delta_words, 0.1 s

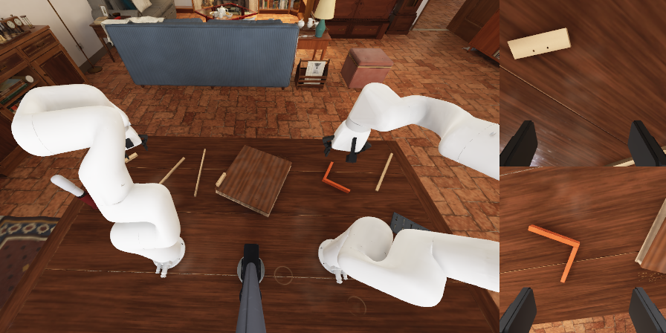R 356 560 468, 0 100 0, -98 0 20, 87. L -577 709 607, 0 100 0, 81 0 58, 86. Camera 799, 0 81 59, 100 0 0

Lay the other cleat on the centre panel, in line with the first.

L left 49 down 3 away 14 ccw 7
